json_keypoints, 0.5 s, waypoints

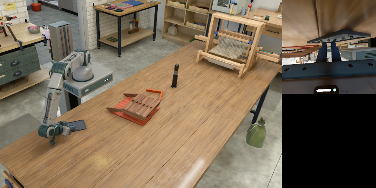R 342 -345 784, -14 85 -50, -99 -17 -1, 10. Base. Camera 1400 -1061 1863, -50 67 -55, 79 62 4
{"arm": {"points": [359.4, -447.4, 844.4, 356.9, -342.6, 784.2, 327.4, -347.6, 784.0]}, "base": [0.0, 0.0, 0.000]}

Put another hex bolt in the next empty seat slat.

{"arm": {"points": [357.0, -440.0, 837.5, 355.5, -335.6, 776.5, 325.9, -340.4, 776.4]}, "base": [0.0, 0.0, 0.001]}
